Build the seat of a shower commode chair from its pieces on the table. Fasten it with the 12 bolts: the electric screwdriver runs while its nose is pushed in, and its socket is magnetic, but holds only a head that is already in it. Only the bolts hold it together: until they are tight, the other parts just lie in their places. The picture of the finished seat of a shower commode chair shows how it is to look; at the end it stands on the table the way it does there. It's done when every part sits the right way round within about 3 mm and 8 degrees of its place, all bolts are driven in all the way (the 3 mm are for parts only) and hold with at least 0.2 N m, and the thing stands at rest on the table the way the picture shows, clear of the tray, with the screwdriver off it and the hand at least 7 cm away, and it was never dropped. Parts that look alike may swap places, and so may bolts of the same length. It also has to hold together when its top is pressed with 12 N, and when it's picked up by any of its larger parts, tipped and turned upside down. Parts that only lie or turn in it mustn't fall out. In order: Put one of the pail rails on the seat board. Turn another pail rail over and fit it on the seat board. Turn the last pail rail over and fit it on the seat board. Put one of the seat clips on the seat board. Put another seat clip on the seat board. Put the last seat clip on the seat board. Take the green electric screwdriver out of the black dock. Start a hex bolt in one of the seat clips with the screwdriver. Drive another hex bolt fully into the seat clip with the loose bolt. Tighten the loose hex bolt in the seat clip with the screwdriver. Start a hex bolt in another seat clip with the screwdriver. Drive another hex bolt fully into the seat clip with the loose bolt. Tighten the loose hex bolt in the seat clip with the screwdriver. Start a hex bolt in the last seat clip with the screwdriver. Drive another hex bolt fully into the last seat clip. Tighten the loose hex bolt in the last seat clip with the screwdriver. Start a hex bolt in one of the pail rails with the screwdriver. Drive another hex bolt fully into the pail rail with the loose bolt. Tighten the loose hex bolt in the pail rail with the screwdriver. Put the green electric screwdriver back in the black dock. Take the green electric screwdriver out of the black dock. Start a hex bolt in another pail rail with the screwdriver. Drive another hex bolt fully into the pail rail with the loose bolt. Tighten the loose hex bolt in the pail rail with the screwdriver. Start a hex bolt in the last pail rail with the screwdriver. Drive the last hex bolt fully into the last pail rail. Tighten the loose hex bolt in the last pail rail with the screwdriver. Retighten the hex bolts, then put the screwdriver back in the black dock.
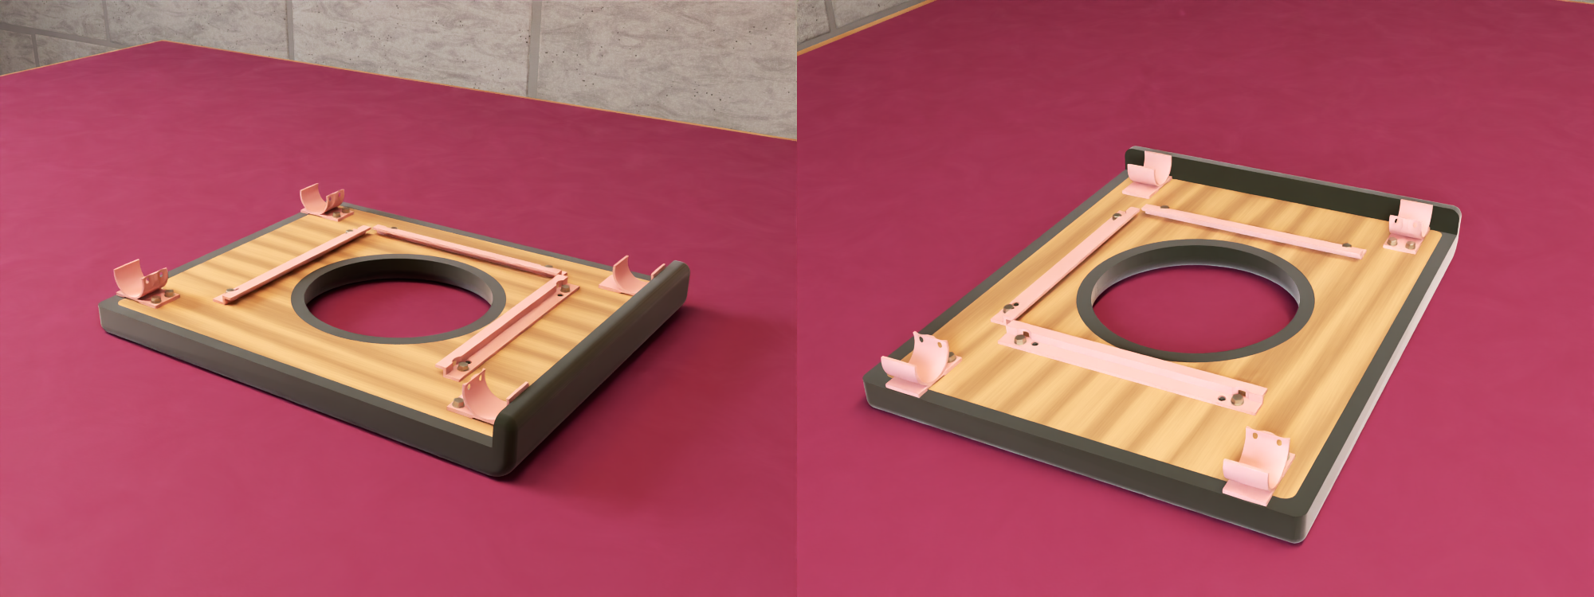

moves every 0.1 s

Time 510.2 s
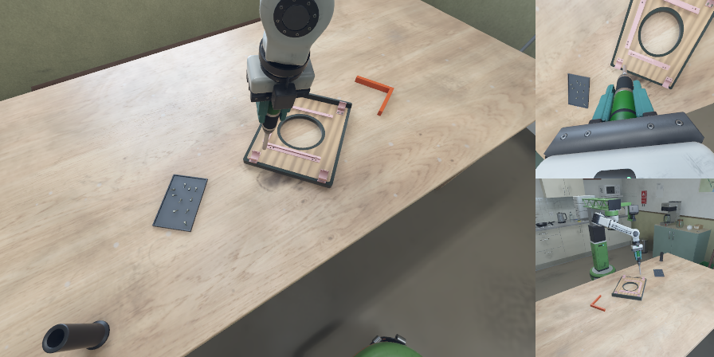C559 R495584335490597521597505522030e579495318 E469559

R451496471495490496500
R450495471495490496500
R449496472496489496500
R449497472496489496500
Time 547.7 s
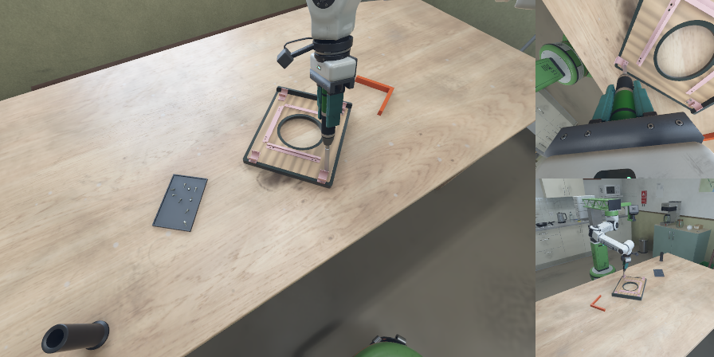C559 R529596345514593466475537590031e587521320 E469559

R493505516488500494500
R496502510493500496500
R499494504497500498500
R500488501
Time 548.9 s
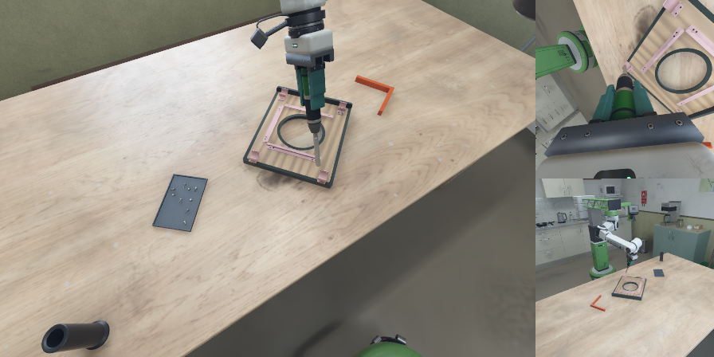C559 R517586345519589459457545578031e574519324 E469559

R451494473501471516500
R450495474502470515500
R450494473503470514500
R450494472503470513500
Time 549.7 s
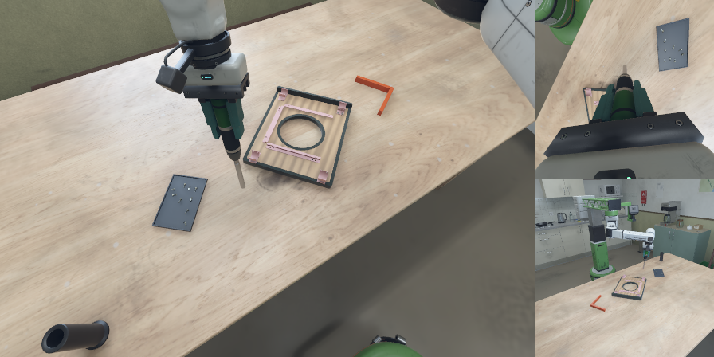C559 R475583322509598480401511510031e552520327 E469559

R453499473505468509500
R454498473506468508500
R454497473506469507500
R455496474506470505500
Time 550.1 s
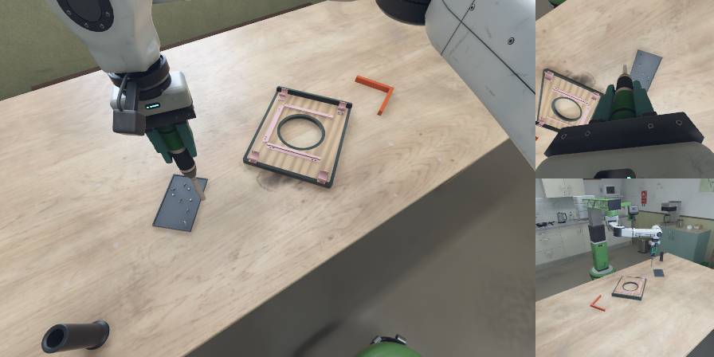C559 R455583310504600491407501464031e535520325 E469559

R463502479505475504500
R473509485504482503500
R486518492503490502500
R494522496501496501500
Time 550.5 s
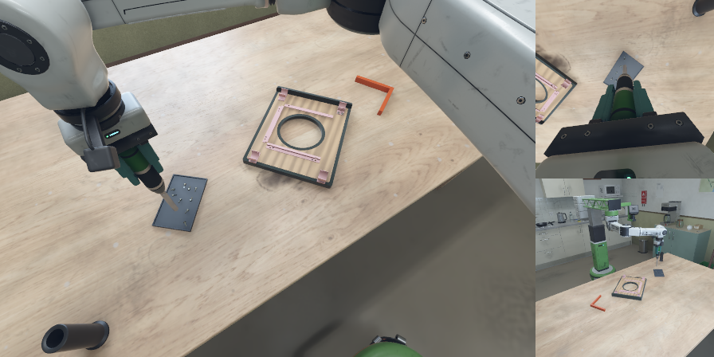C559 R443587304502600498421500439031e523521322 E469559

R499520499
R500514499
R500506499
hold
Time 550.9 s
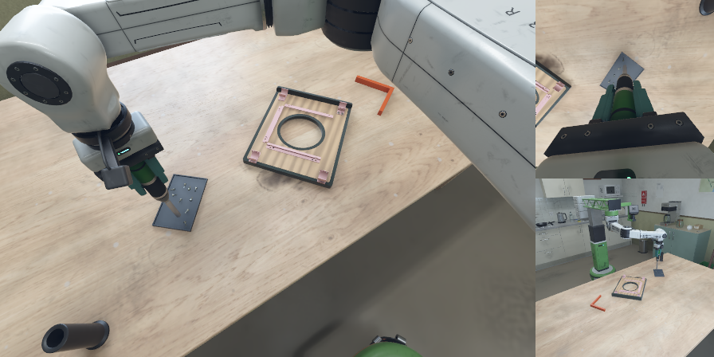C559 R443593303501600498421500439031e522525322 E469559

hold
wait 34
R501500500
R502502498
R504505495
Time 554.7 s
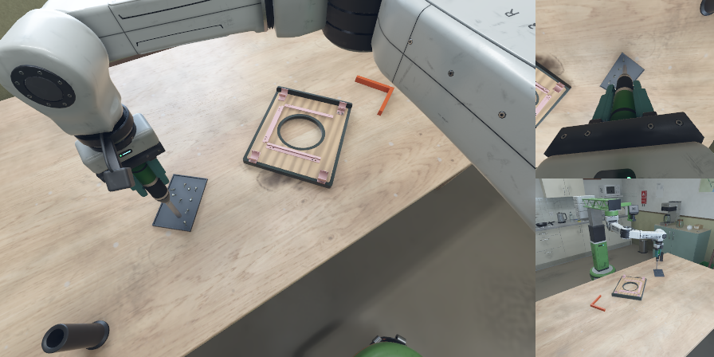C559 R443594303501600498421500439031e522525322 E469559

R506507493
R506507494
R504506497
R502504499
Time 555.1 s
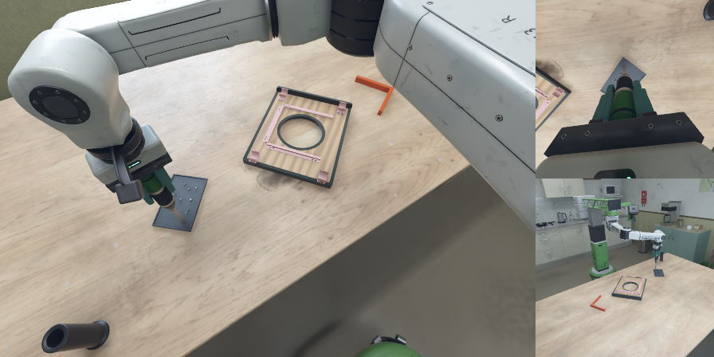C559 R445598301501600498421500439031e524527322 E469559

R500502500500501500500
R499500500500504500500
R497500500500512500500
R496500500500520500500
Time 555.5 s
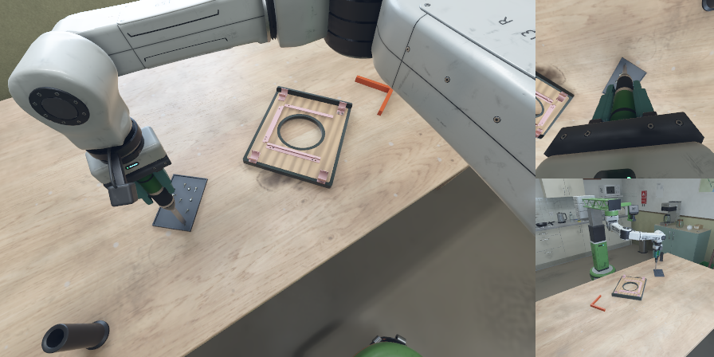C559 R444598301501600498414500449031e523527322 E469559

R494500500501529500500
R492501500501536500500
R491501500500539501500
R491501501500539501500
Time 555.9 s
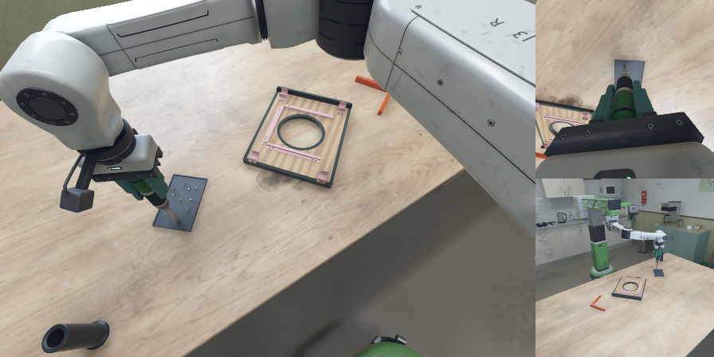C559 R441598301501600498400501499031e520527321 E469559

R491501500500539501500
R491501500500540501500
R491501500500540501500
R492501501501540500500
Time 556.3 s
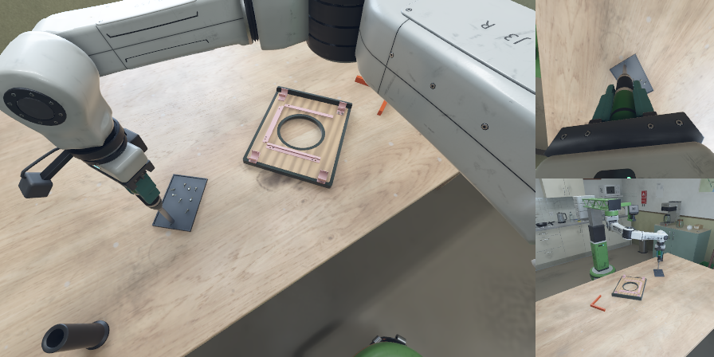C559 R437598301500600498416501554031e518527320 E469559

R492501501501540500500
R492501500500538501500
R493501500500532501500
R494501500500525500500
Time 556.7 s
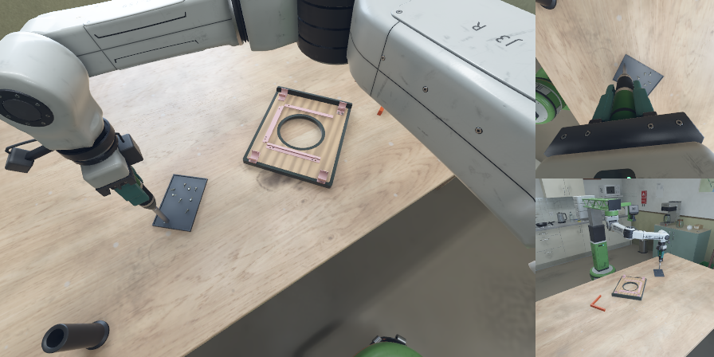C559 R434598302500600499454501589031e515527319 E469559

R495501499500515500500
R495501499500507501500
R494501498
R493501497
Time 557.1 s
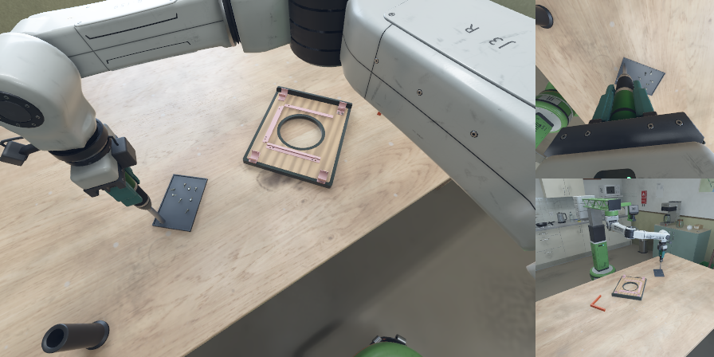C559 R432598301499600499463501593031e513527318 E469559

R492501496
R493501497
R495500498
R497499498
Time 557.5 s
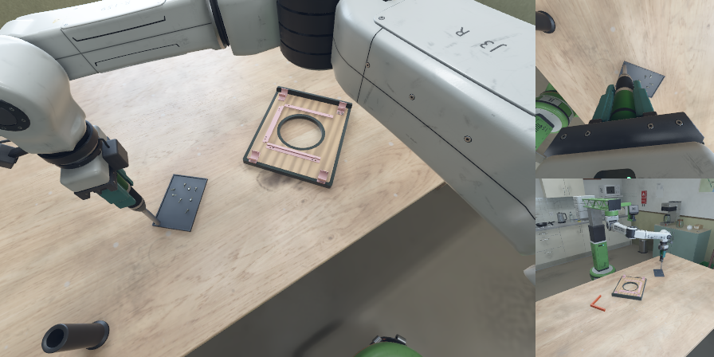C559 R429598300500600499463501593031e510527317 E469559

R500496499
R502493500
R507489503500500500500
R510489505
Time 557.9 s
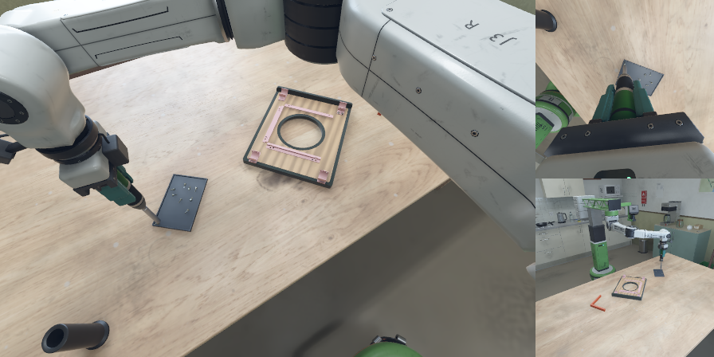C559 R431595301499600499463500593031e511526317 E469559

R510491504
R508494502
R504496501
hold
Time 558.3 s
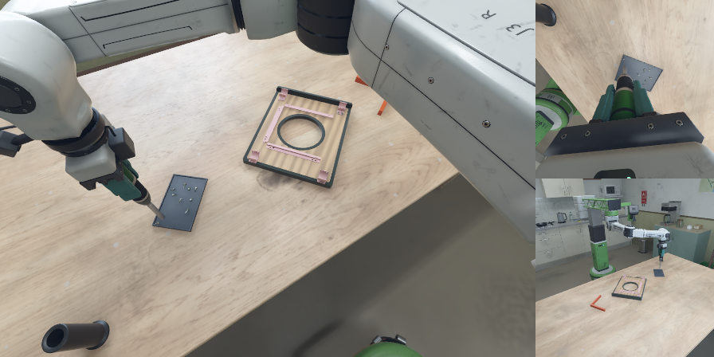C559 R434593302499600499463501593031e514524319 E469559

R500498500
hold
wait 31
R504499500499499504500
R510500501499497508500
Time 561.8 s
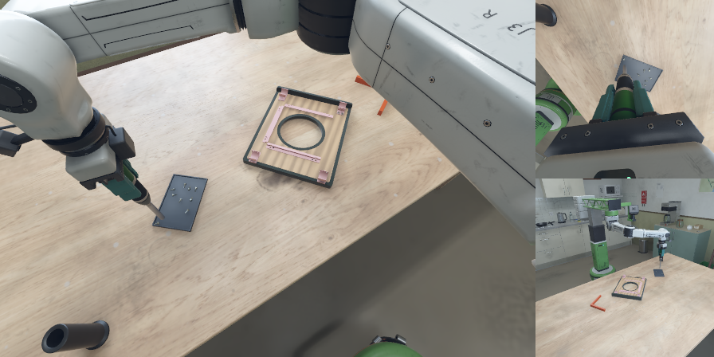C559 R434593302497600499462500593031e516524320 E469559

R520504504498494516500
R529507504497490524500e576527519
R537513505498489530500
R539518504499488533500
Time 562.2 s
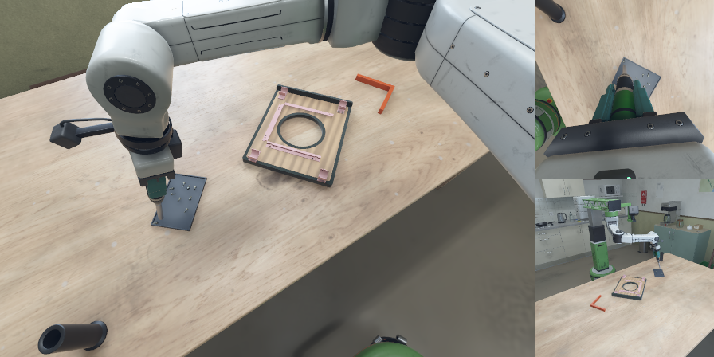C560 R449598303466594494452488587031e549536327 E469559

R537523502500488534500
R533527501501489534500
R526526500502491530500
R519523501503493525500
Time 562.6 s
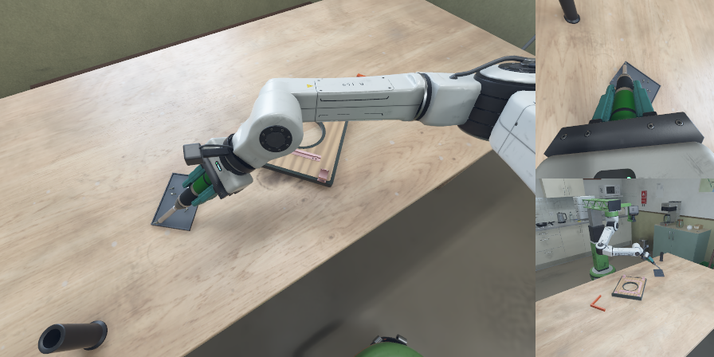C559 R464609306427568487452463579031e589563314 E469559

R513519501503496519500
R508514501502498513500
R504510500501499507500
R502508499
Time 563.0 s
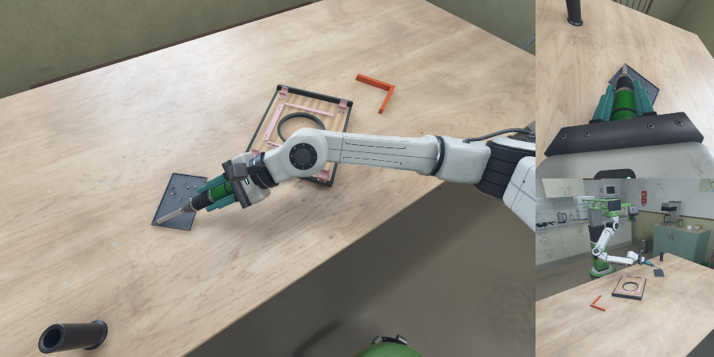C559 R468615306416552486457451576031e599579300 E469559

R500505500
hold
R498499499
R497499499
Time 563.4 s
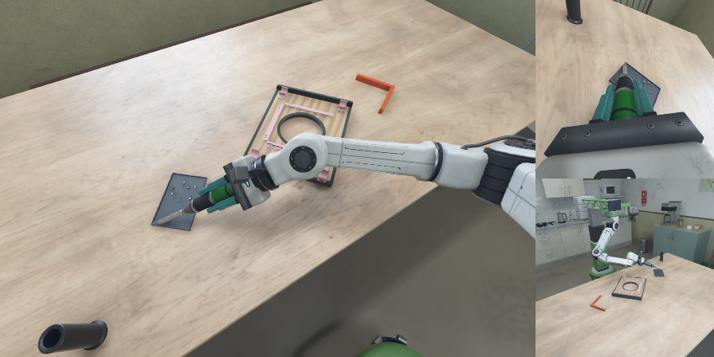C559 R468617306415551486458451576031e599580299 E469559

R496499499
R496499499
R496499498498500499500
R497499498494502499500
